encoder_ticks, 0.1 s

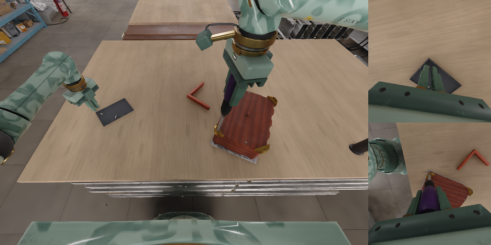R joints 112 35 -86 115 143 -118 21, 426 -120 271, 0 0 -100, 99 15 0, 34. L joints 61 42 -43 68 96 -116 118, 574 395 46, 0 0 -100, 92 -39 0, 8. Torso joints 271. Base. Head 0 56. Camera 165 0 534, 56 0 -83, 0 -100 0
3318,2447,1069,3351,3671,711,2289,34,2738,2522,1561,2817,3135,731,3394,8,271,0,0,2048,2048,2686

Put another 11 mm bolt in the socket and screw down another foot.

3313,2447,1068,3355,3663,714,2290,24,2739,2522,1561,2816,3135,731,3394,9,271,0,0,2048,2050,2685
